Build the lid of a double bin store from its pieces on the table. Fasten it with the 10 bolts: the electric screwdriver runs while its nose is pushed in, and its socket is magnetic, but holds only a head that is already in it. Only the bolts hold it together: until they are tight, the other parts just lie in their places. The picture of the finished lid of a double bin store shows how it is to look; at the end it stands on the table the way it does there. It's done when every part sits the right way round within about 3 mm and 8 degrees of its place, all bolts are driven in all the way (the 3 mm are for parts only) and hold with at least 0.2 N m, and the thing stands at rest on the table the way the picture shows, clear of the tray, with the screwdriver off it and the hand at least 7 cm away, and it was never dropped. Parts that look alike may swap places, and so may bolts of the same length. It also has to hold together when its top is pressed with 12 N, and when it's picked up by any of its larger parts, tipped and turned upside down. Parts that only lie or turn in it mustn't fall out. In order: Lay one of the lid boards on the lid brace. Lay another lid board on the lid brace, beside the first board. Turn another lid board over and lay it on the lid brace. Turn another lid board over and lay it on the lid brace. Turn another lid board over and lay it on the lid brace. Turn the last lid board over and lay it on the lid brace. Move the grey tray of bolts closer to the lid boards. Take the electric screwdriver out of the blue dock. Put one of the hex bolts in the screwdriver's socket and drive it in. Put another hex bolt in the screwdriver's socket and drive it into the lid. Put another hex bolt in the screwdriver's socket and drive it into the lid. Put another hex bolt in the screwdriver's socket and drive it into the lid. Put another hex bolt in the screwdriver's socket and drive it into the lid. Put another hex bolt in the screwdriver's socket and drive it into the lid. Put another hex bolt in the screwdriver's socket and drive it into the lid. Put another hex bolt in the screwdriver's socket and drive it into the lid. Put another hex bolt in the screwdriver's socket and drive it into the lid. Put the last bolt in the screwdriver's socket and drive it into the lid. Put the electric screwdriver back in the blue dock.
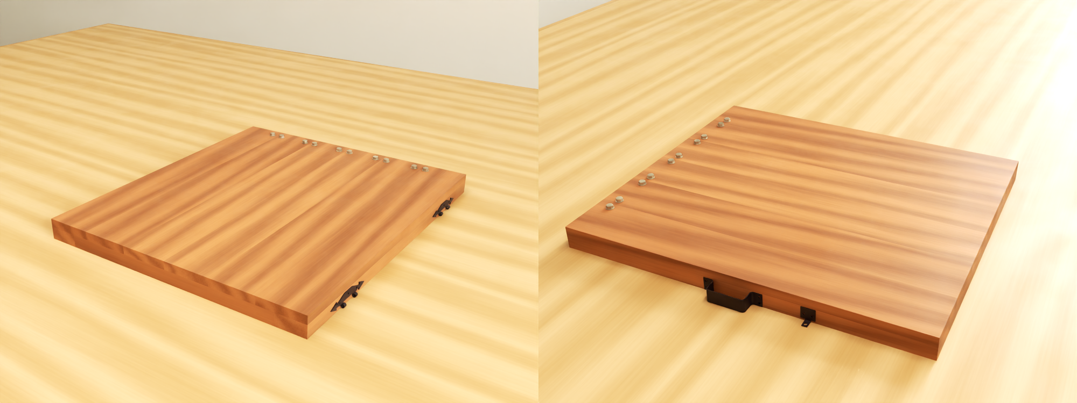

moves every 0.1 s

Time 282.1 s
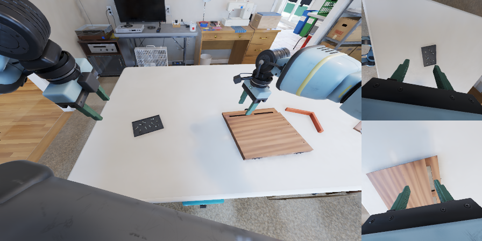C550 R574594352498600500489500599062e596533278 L440563319504598520501480598062e370537285 E513550

R494462500
R495472501
R497481500
R498490499
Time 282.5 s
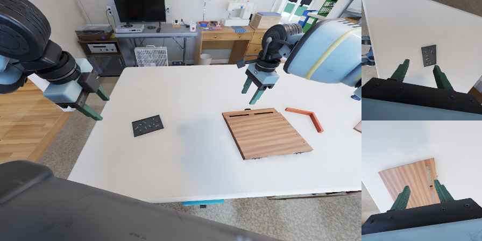C550 R572580352498600500489500599062e594527278 L440563319504598520501480598062e370537285 E513550

hold
hold
hold
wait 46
R501500498
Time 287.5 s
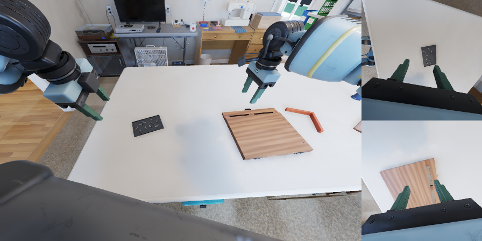C550 R571580352498600500489500599062e594526278 L440563319504598520501480598062e370537285 E513550

R503498491501499500500
R506496482501498500500
R509493472502496499500
R510492465503495499500
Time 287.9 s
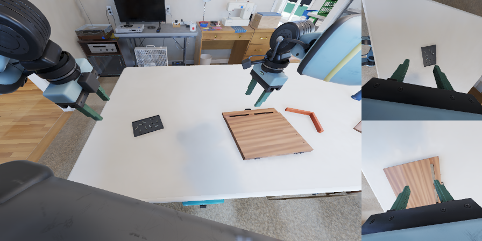C550 R574578344499600502486498599062e604524272 L440563319504598520501480598062e369537284 E513550

R511491460503494499500
R512490458503492499500
R514490457503491499500
R515490458504491498500
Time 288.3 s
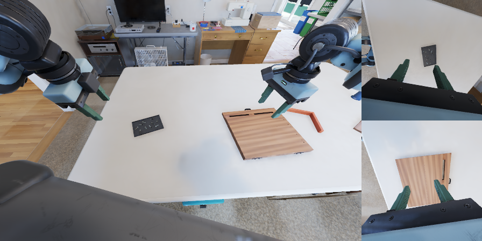C550 R579574326501600508474493596062e620522257 L440563319505598520501480598062e370537285 E513550

R514490458504491498500e527495462
R513489458503490498500
R513490457503490497500
R513490457503491497500
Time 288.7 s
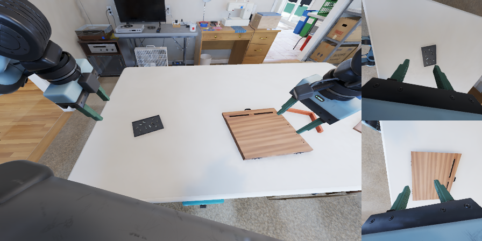C550 R585570308503599514460488591062e631521240 L440564319505598520501480598062e370537285 E513550

R512490458503492498500
R512490459503493498500
R511491464502495498500
R509494471501496498500
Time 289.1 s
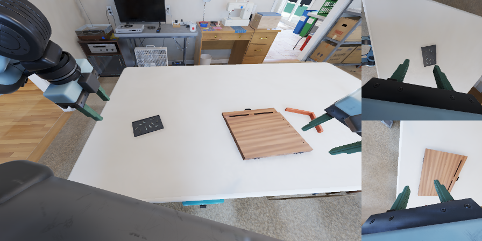C550 R590565290504598520451485586062e638524222 L440564319505598520501480598062e369537285 E513550

R506496480
R504497487500499500500
R502498493
hold
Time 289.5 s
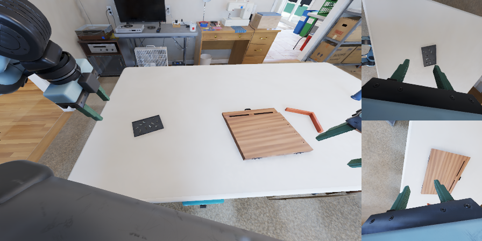C550 R592564283505598521449484584062e639526216 L440564319504598520501480598062e369537285 E513550

hold
hold
hold
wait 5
B498497502
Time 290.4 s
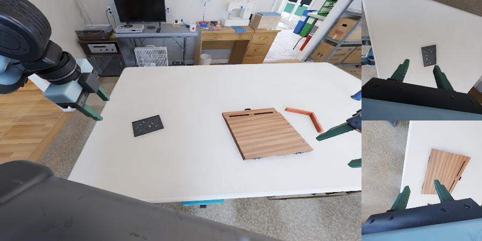C550 R592564284505598521449485585062e639526216 L440564319504598520501480598062e370537285 E513550

B496492505
B494487508
B492482511
B490478514
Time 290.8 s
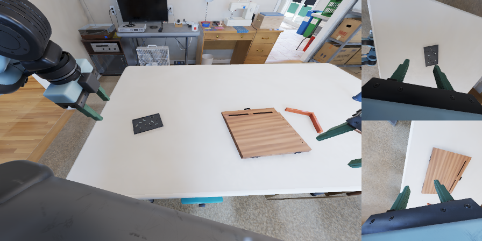C550 R592564283505598521449485585062e639526216 L440564319505598520501480598062e370537284 E513550

B488474517
B486471519
B485468520
B485466521
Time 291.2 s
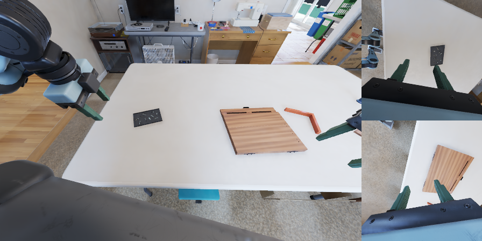C550 R592564283505598521449485585062e639526216 L440564319505598520501480598062e370537285 E513550

B484464522
B483463523
B483464524
B484464524
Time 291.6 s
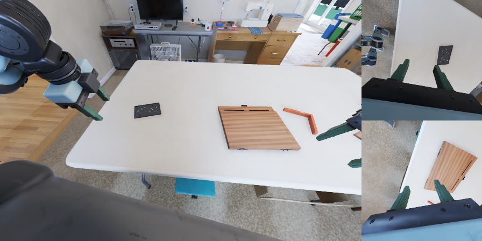C550 R592564284505598521449485585062e639526216 L440564319504598520501480598062e369537285 E513550

B484465522
R500501501 B485467521
B486469520
B487472518
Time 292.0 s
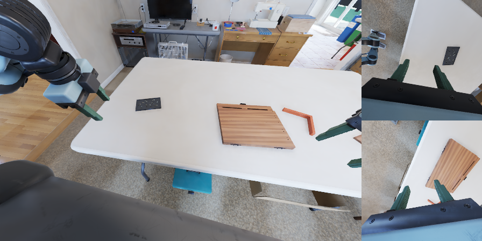C550 R592564284505598521449485585062e639526216 L440564319504598520501480598062e369537285 E513550

B489476515
B491480513
B493484510
B494489507
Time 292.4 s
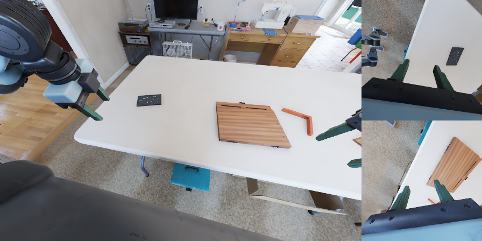C550 R592564284505598521449485585062e639526216 L440564319504598520501480598062e369537285 E513550

B497494504
B500497501
B502496500
B505492500
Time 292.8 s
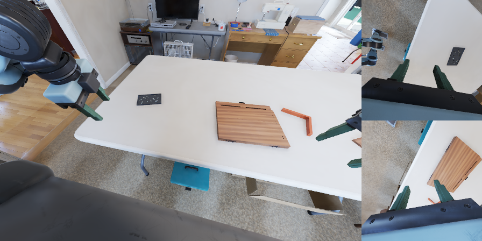C550 R592564284505598521449485585062e640526216 L440564319505598520501480598062e370537285 E513550

B509487500
B512482500
B515477500
B517473500
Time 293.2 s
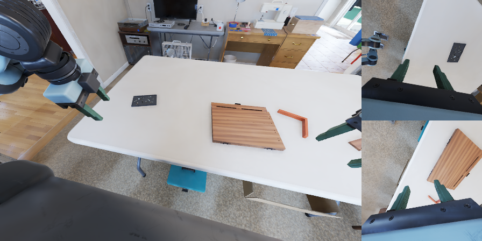C550 R592564284505598521449485585062e640526216 L440564319505598520501480598062e370537285 E513550

B519470500
B521468500
L501500500 B523466499
B524465499
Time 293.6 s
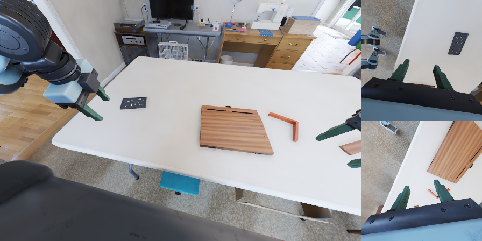C550 R592564284505598521449485585062e639526216 L440564319505598520501480598062e370537285 E513550

B524464500
B524464500
B523464500
B522466500
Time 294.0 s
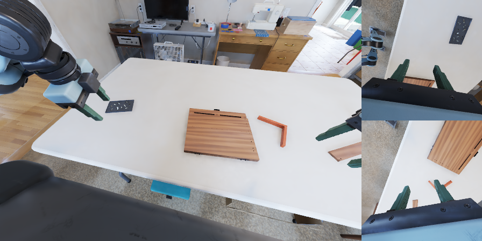C550 R592564284505598521449485585062e639526216 L440564319504598520501480598062e369537285 E513550

B521468500
B520470500
B518474500
B515477499
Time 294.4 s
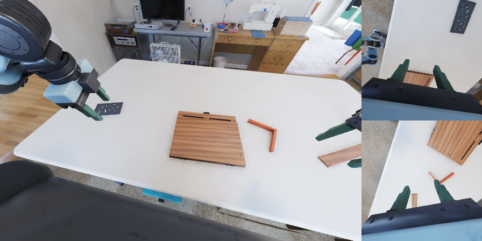C550 R591564284505598521449485585062e639526216 L440564319504598520501480598062e369537285 E513550

B512481499
B509486500
B506491500
hold
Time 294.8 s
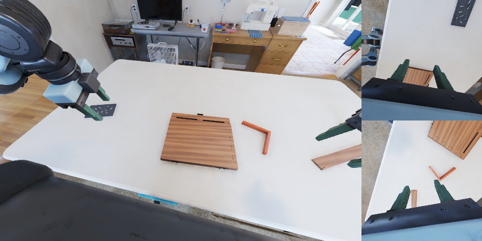C550 R591564284505598521449485585062e639526216 L440564319504598520501480598062e369537285 E513550

hold
hold
hold
hold
